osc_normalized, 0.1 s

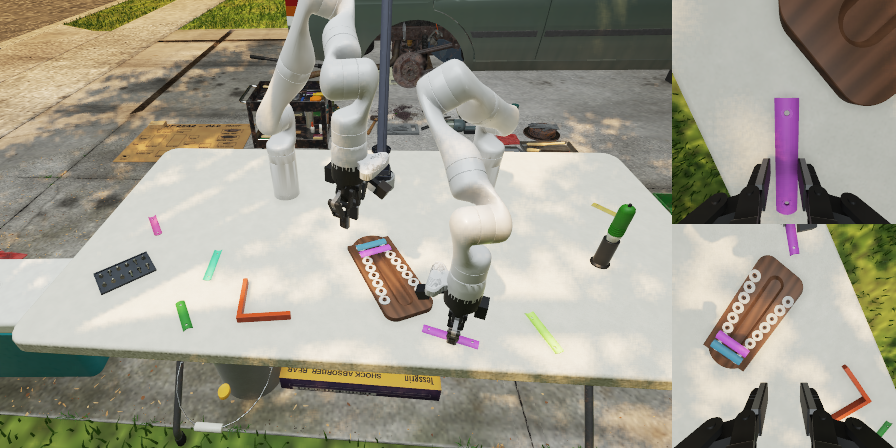R 487 -79 238, -1 -1 -100, 88 -48 -1, 33. L 638 165 31, -1 1 -100, -95 31 1, 28. Camera 1209 -29 790, -78 -9 -62, -9 100 -3

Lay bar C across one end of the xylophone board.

[0.021, 0.024, -0.032, 0.000, 0.002, -0.172, 0.16, 0.026, 0.079, 0.021, 0.000, 0.000, 0.000, 0.35]
